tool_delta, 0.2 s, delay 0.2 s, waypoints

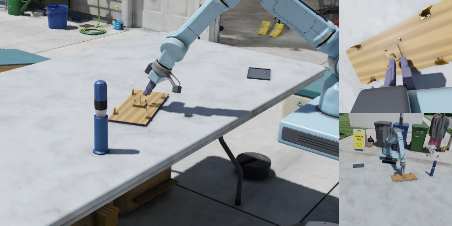R -54 621 1748, -47 88 10, 41 11 91, 11. Base. Camera 680, 1 37 93, 100 -4 0

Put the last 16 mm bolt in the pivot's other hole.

R505501487499500501500 B500499500
